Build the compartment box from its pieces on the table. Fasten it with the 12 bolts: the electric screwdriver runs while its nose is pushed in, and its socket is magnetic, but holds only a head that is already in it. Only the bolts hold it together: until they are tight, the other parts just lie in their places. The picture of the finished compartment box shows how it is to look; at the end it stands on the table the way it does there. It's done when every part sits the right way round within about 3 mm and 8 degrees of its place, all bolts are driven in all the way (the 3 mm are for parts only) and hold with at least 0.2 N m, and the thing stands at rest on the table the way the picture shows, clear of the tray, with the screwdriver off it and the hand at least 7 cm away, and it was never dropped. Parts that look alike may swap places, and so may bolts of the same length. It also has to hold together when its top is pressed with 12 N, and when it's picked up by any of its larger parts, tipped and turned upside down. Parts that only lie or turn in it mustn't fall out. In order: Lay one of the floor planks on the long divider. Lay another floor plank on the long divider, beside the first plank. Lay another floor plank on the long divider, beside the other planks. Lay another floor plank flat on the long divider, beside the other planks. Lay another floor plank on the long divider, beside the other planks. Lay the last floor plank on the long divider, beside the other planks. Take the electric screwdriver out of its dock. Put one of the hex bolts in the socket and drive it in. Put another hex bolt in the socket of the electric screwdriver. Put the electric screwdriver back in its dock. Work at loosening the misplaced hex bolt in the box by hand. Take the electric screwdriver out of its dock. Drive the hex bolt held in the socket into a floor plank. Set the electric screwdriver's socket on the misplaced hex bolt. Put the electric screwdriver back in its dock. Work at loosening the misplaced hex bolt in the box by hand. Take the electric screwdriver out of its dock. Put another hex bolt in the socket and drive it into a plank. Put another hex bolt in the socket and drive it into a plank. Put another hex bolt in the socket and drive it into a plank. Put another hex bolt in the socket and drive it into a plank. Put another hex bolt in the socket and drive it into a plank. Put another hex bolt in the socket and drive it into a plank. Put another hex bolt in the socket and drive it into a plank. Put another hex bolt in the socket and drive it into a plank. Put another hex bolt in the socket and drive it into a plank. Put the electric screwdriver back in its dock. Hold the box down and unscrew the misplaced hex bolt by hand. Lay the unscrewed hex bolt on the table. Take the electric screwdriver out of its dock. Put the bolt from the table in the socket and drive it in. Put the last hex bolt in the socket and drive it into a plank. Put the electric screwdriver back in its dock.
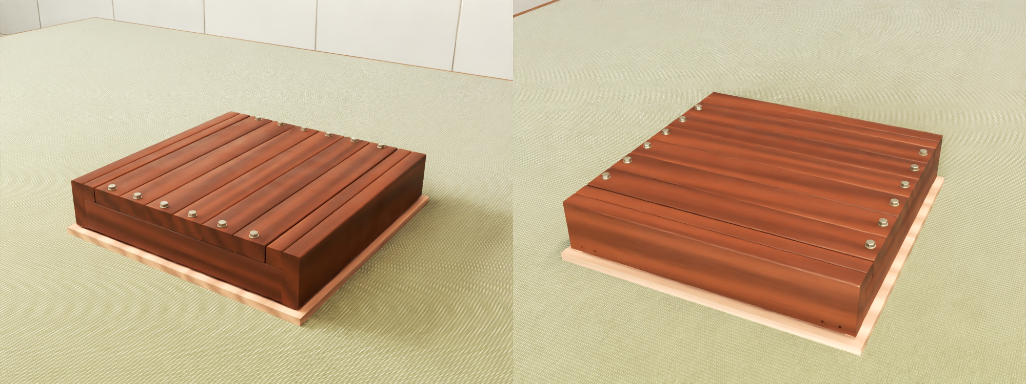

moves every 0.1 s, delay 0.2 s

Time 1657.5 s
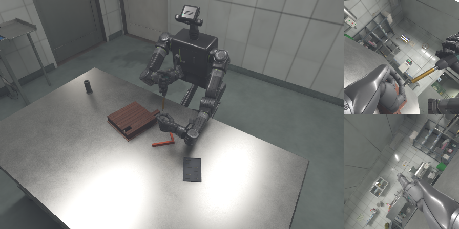C544 R495673483529480406405484474000t565595580i522550575m505547574r488545574l470549575e458727580 L484727486461496592589524539000t517460606i519449607m506455564r490457557l479459552e556739522

hold
hold
hold
hold
hold
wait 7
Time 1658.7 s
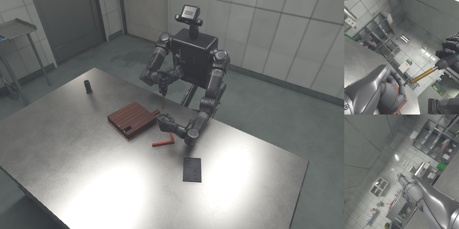C544 R495673483529480406405484474000t565595580i522550575m505547574r488545574l470549575e458727580 L484727486461496592589524539000t517460606i519449607m506455564r490457557l479459552e556739522

hold
hold
hold
hold
hold
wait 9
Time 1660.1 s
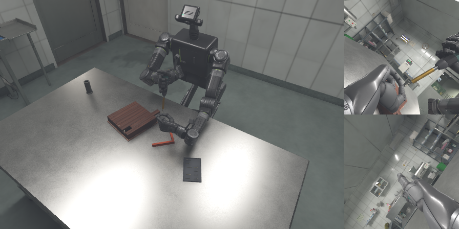C544 R495673483529480406405484474000t565595580i522550575m505547574r488545574l470549575e458727580 L484727486461496592589524539000t517460606i519449607m506455564r490457557l479459552e556739522

hold
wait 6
R495500501e493497501 L502499500499499499500t500498499i500501499m500501501r500500501
R487503500502499500500e482493505 L504500498499497496500t500501500i499497501m500502504r500502503l500500502
R478506499503498499500e476492508 L507502494498494492500t500505501i499493501m500501508r500501503l501502505
R473507499503498499500 L509502492497492490500t500506501i499492501m500500506r500502506l500501504e520507499
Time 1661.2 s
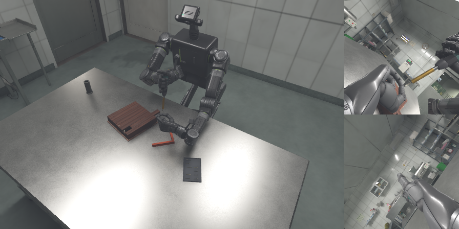C544 R494673483529480406405484474000t565595580i522550575m505547574r488545574l470549575e457727580 L484727486461496592589524539000t517460606i519449607m506455564r490457557l479459552e556739522

R471509498503498499500e484506512 L512503490497490488500m500500503r500501505
R469510496503497499500 L514503489497489486500m500500502r500501505l500500502
R466512495504497499500 L514503488497488485500m500500502r500500502l500500502
R465512496504498500500 L513504488497488485500m500500502r500500501
R464511497504498499500e480497514 L513504489497488485500m500500502l500501502
